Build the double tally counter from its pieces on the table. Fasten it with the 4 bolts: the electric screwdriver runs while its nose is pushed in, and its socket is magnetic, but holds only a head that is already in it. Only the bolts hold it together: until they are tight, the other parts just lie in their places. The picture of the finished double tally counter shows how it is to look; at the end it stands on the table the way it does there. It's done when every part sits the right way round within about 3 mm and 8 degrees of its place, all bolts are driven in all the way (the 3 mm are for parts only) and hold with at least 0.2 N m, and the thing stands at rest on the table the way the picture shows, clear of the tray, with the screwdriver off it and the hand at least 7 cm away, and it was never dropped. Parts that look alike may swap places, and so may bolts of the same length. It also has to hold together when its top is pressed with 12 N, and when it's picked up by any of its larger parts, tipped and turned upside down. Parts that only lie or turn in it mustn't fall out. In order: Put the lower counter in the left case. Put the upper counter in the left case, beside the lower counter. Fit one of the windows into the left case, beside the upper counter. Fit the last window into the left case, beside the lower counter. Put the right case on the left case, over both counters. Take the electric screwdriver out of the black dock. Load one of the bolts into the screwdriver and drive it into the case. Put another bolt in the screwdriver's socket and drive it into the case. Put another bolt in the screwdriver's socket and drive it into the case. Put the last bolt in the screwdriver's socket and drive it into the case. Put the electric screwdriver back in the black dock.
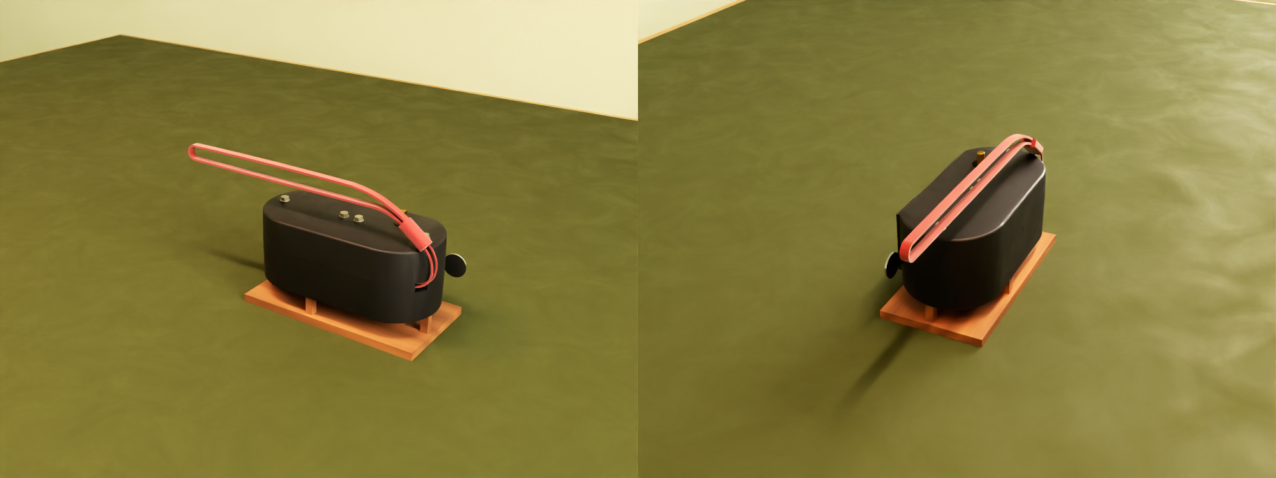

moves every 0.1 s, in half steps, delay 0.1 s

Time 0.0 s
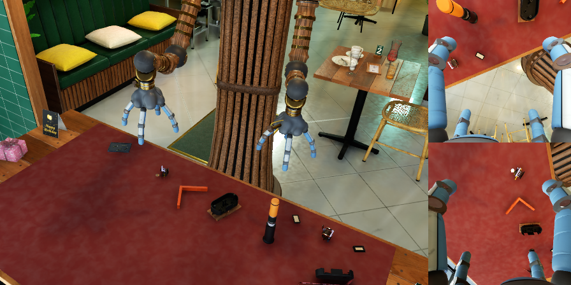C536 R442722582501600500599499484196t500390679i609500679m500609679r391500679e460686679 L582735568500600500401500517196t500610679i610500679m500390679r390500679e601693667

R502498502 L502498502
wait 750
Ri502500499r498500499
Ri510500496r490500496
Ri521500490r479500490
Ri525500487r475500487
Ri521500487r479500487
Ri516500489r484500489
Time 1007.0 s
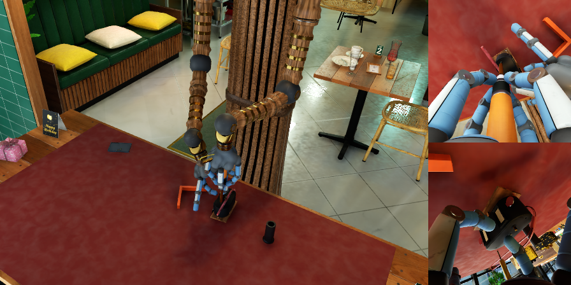C536 R517801568545581463562441448030t500476663i646500657m500525663r354500658e489699689 L519764547502600500402502520025t500525678i521500677m498481677r478497677e586698626

hold
hold
hold
hold
hold
hold
hold
Lm501533477
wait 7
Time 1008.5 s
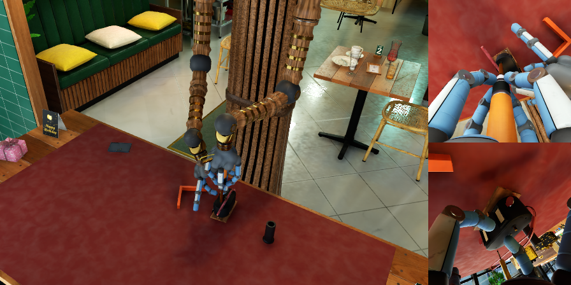C536 R517801568545581463562441448030t500476663i646500657m500525663r354500658e489699689 L519764547502600500402502520025t500525678i521500677m499481677r478497677e586698626

hold
hold
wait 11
L500498504
L501500506
L500502504
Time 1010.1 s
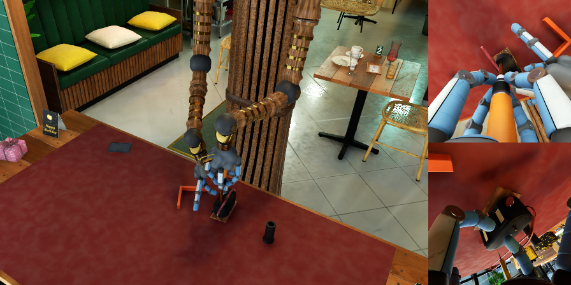C536 R517801568545581463562441448030t500476663i646500657m500525663r354500658e489699689 L519764547502600500402502520025t500525678i521500677m499481677r478497677e586698626

L499500503t500473484
L498500501
L500500500
L501500502
L501500502
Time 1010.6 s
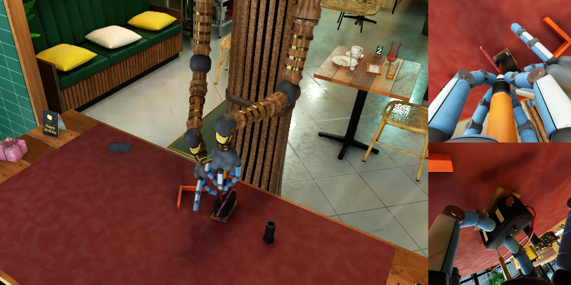C536 R517801568545581463562441448030t500476663i646500657m500525663r354500658e489699689 L519765547502600500402502520025t500525678i521500677m498481677r478497677e586698626

L502500503
hold
L501498502
L501500502
L499502503r535506477
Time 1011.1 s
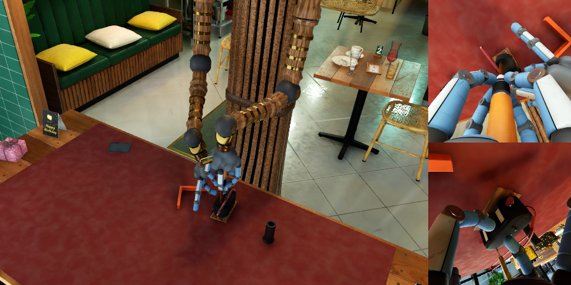C536 R517801568545581463562441448030t500476663i646500657m500525663r354500658e489699689 L519766547502600500402502520025t500525678i521500677m498481677r478497677e586698626

L499502503
L499502503
L500504504r535506476
L500506504
L499506503
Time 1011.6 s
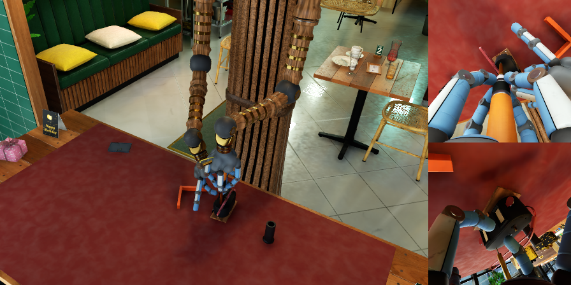C536 R517801568545581463562441448030t500476663i646500657m500525663r354500658e489699689 L519767548502600500402502520025t500525678i521500677m498481677r478497678e586698626

L499504503
hold
hold
hold
hold
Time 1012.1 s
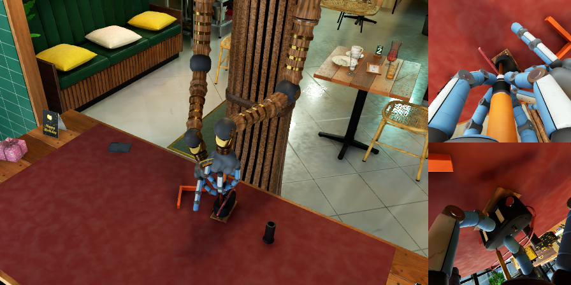C536 R517801568545581463562441448030t500476663i646500657m500525663r354500658e489699689 L519769548502600500402502520025t500525678i521500677m498481677r478497677e586698627

hold
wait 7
R501500502
R501504502
R501508502
R499508503 Lt500473483
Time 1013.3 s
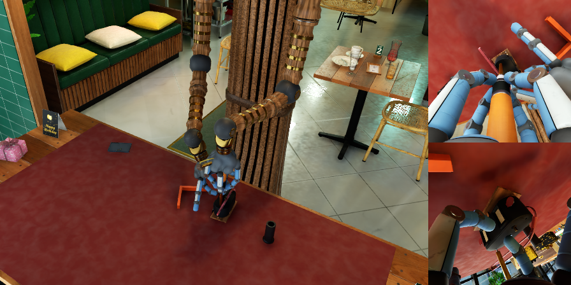C536 R517801568545581463562441448030t500476663i646500657m500525663r354500658e489699689 L519769548502600500402502520025t500525678i521500677m498481677r478497677e586698627

R499506503
R500508504
R502510503m500499501
hold
hold
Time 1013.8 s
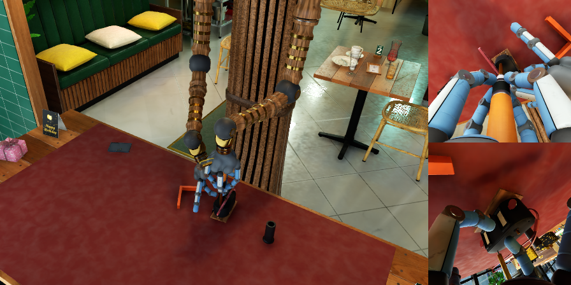C536 R517803568546581462562441449031t500476663i646500657m500526662r354500658e488698688 L519769548502600500402502520025t500525678i521500677m498481677r478497677e586698627

Rm500497502
hold
L501496502
Rm499497502
hold
R502506503m499497502
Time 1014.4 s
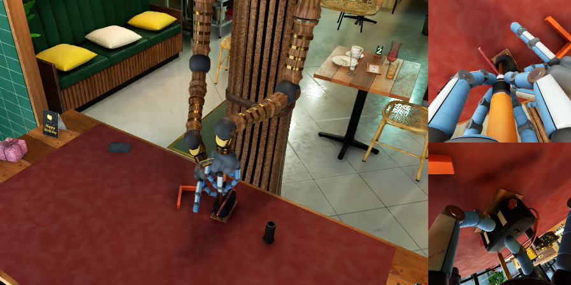C536 R517803568546580462562441449031t500476663i646500657m501526662r354500658e488698688 L519769548502600500402502520025t500525678i521500677m498481677r478497677e586698626

hold
Rm499497502
hold
hold
hold
Rm498498502 L501498502
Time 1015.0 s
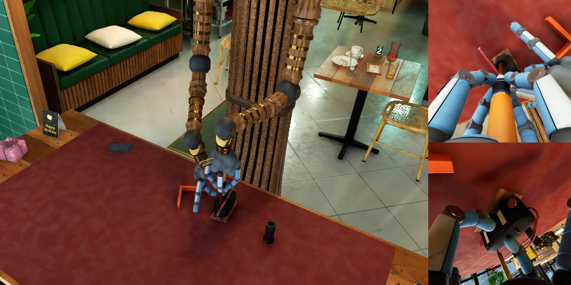C536 R517802568546580462562441449030t500476663i646500657m501525663r354500658e488698688 L519769548502600500402502520025t500525678i521500677m498481677r478497677e586698627

L501504502
R501508506 L501508502
L501510502
R502508503 L501512502
Rm499497501 L501512502i467500477
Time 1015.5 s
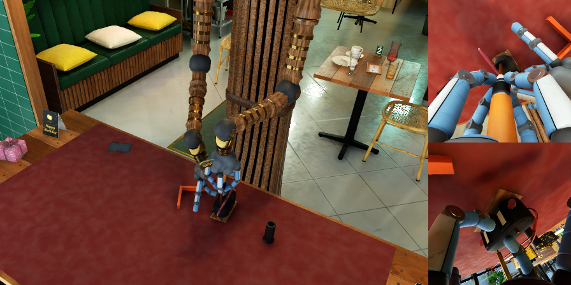C536 R517802568546580462562441449030t500476663i646500657m500525664r354500658e488698688 L519770548502600500402502520025t500525678i521500677m498481677r478497677e586698626

L499514503
L500514504
Rm499498500 L502516503
L502518503
Lt500474485m502534476r535503477
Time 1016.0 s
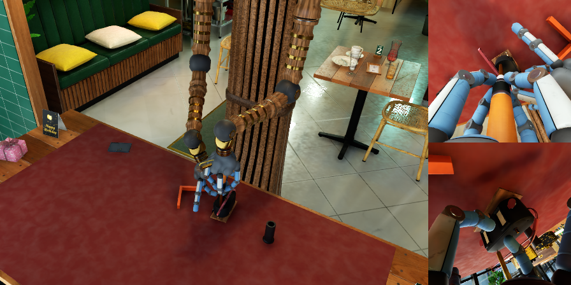C536 R517802568546580462562441449030t500476663i646500657m500525664r354500658e488698688 L519771547502600500402502520025t500525678i521500677m498481677r478497677e586698626

L502520503
hold
Rm500497500
hold
hold
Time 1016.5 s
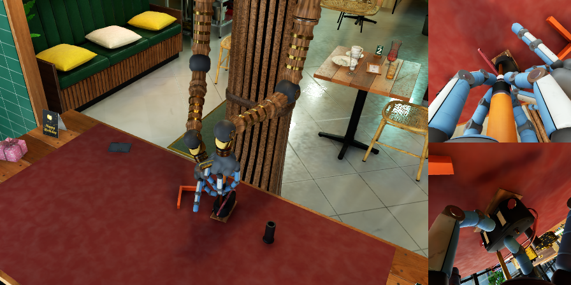C536 R517802568546580462562441449030t500476663i646500657m500525663r354500658e488698687 L519771547502600500402502520025t500525678i521500677m498481677r478497677e586698625

hold
hold
hold
Rm500496500 L503520505
hold
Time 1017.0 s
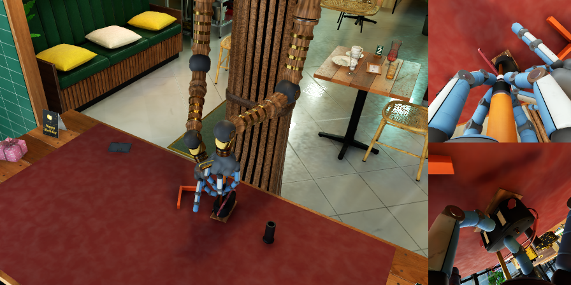C536 R517802568546580462562441449030t500476663i646500657m500525663r354500658e488698687 L519771547502600500402502520025t500525678i521500677m498481677r478497677e586698625

hold
hold
Rm500496499
R502510503
hold
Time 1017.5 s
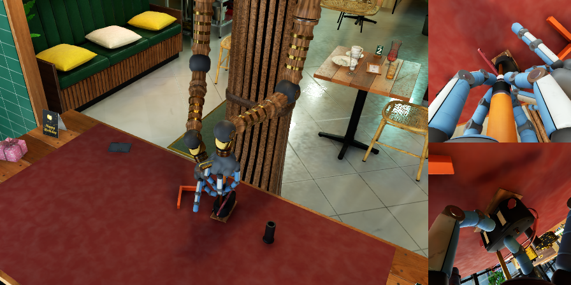C536 R517802568546580462562441449030t500476663i646500657m500525663r354500658e488698687 L519771547502600500402502520025t500525678i521500677m498481677r478497677e586698625

R502508503
L503520505
hold
hold
hold
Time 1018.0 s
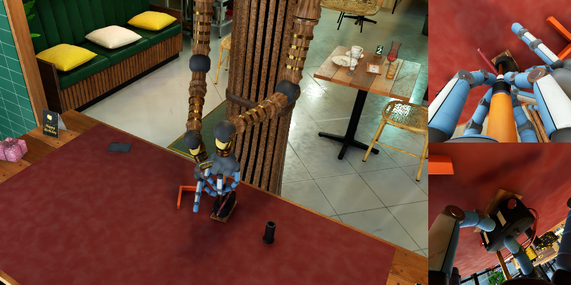C536 R517802568546580462562441449030t500476663i646500657m500525663r354500658e488698687 L519771547502600500402502520025t500525678i521500677m498481677r478497677e586698625

hold
hold
Rm501495500 L503520505
hold
hold
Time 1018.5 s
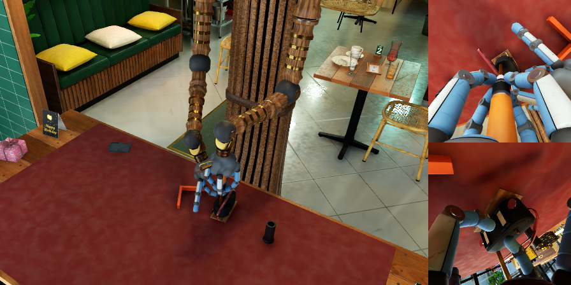C536 R517802568546580462562441449030t500476663i646500657m500525663r354500658e488698687 L519772547502600500402502520025t500525678i521500677m498481677r478497677e586698625

hold
hold
hold
L503520505
hold
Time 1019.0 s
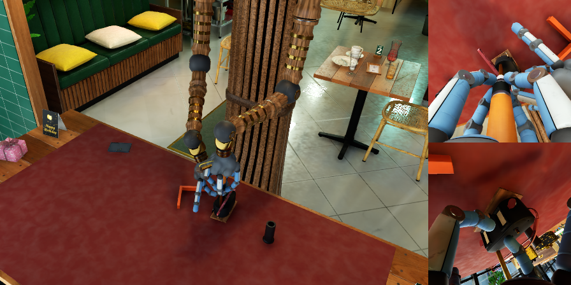C536 R517802568546580462562441449030t500476663i646500657m500525663r354500658e488698687 L519772547502600500402502520025t500525678i521500677m498481677r478497677e586698625

Rm500495500
hold
hold
hold
hold
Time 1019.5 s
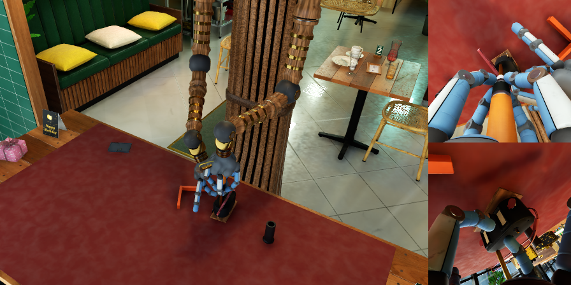C536 R517802568546580462562441449030t500476663i646500657m500525663r354500658e488698687 L519772547502600500402502520025t500525678i521500677m498481677r478497677e586698625

L503520505
hold
hold
hold
hold
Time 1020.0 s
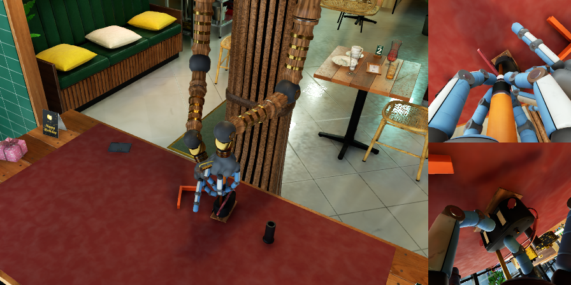C536 R517802568546580462562441449030t500476663i646500657m500525663r354500658e488698687 L519772547502600500402502520025t500525678i521500677m498481677r478496677e586698625

Rm500496499
L503520505
hold
hold
hold
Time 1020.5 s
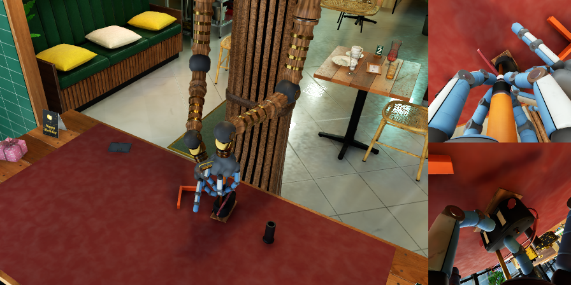C536 R517802568546580462562441449030t500476663i646500657m500525663r354500658e488698687 L519772547502600500402502520025t500525678i521500677m498481677r478496677e586698626

L503520505
hold
hold
hold
Rm501496500
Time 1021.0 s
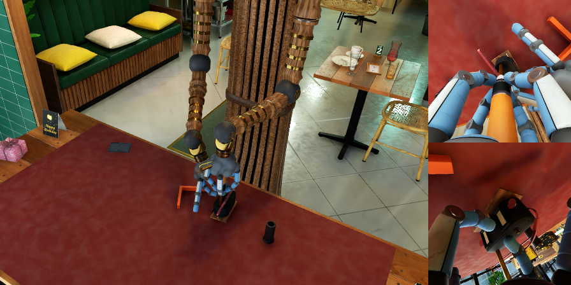C536 R517802568546580462562441449030t500476663i646500657m500525663r354500658e488698687 L519772547502600500402502519025t500525678i520498677m496481677r477498678e586698625

hold
L503520505
hold
hold
L503522505
hold
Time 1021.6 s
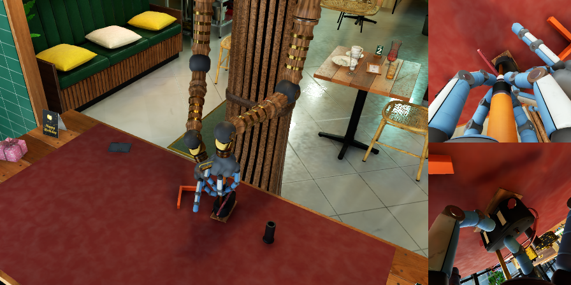C536 R517802568546580462562441449030t500476663i646500657m500525663r354500658e488698687 L519772547502600500402502520025t500525678i520499677m497481677r477497677e586698625

hold
L503520505
hold
hold
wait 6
Le487502517
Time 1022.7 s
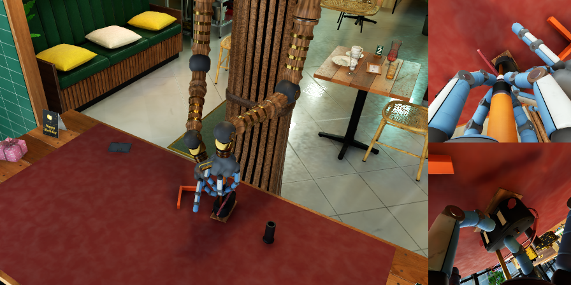C536 R517802568546580462562441449030t500476663i646500657m500525663r354500658e488698687 L519772547502600500402502520025t500525678i520499677m497481677r477497677e586698625

hold
hold
hold
L504512507
L501506506
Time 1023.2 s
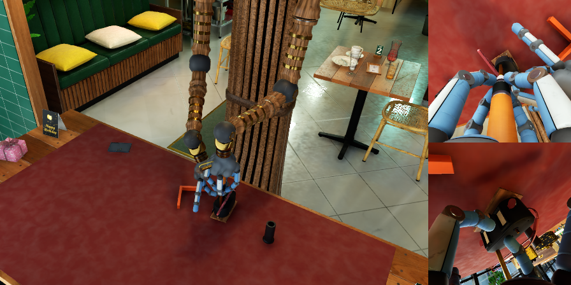C536 R517802568546580462562441449030t500476663i646500657m500525663r354500658e488699687 L518772547502600500402502520025t500525678i520499677m497481677r477497677e584698627

L501502506
L503498505
Rm499496500 L503498505t500474484
L502498503
hold
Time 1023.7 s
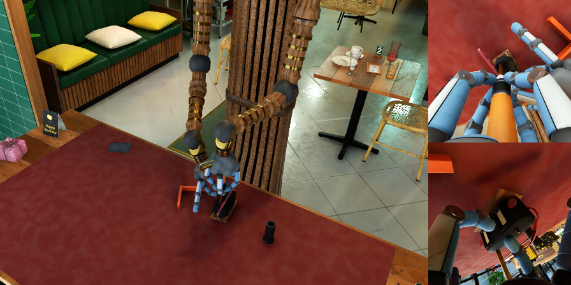C536 R517802568546580462562441449030t500476663i646500657m501525663r354500658e488699688 L519771548502600500402502520025t500525678i520500677m498481677r478497677e584698628

hold
hold
hold
Lm501534476
Li467500477
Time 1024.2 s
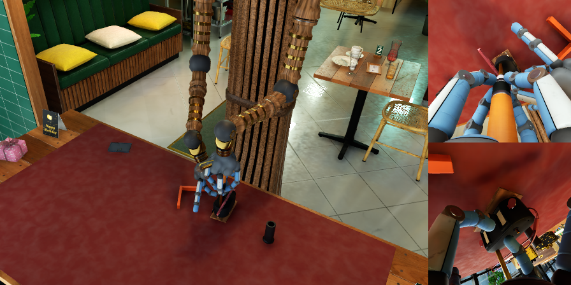C536 R517802568546580462562441449030t500476663i646500657m500525662r354500658e488699688 L519771548502600500402502520025t500525678i521500677m498481677r478497677e584698628

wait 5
Rm499496501
Lr535504477
Rm499497501 Li467499477
hold
hold
hold
hold
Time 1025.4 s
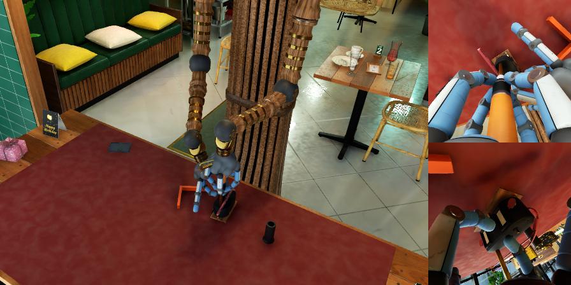C536 R517802568546580462562441449029t500476663i646500657m500525663r354500658e488699688 L519771548502600499402502520025t500525678i520499677m498481677r478497677e584698628

hold
hold
hold
hold
hold
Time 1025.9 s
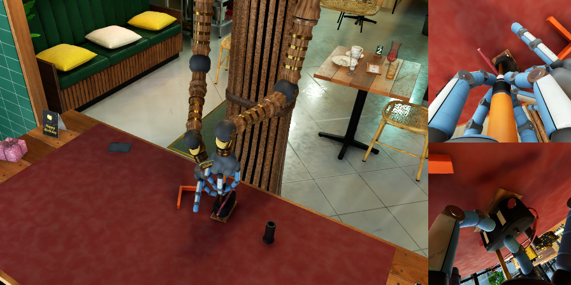C536 R517802568546580462562441449029t500476663i646500657m500525663r354500658e488699688 L519771548502600499402502520025t500525678i520499677m498481677r478497677e584698628

Rm499498500
hold
hold
hold
hold
Rm499497501
hold
hold
hold
hold
hold
Lm500534476
hold
hold
hold
hold
Rm499497502
Li467499477r535505477
hold
hold
hold
Rm499498501
hold
R502508503
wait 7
Rm499499501
hold
hold
hold
hold
hold
R500508504
hold
R502508503
hold
hold
Rm499498501
hold
hold
Lt501474484
Lt501474484i467498477
Lt501474484
Lt501474484
Lt501474484
Lt501474484
Lt501474484
Lt501474484
Lt501474484
Lt501474484
Rm499497501 Lt501474484
Lt501474484
Lt501474484
Lt501474484
Lt501474484
Lt501474484
Lt501474484
Lt501474484
Lt501474484
Lt501474484
Lt501474484
Lt501474484
Lt501474484
Lt501474484
L500502500506500499500t501474484
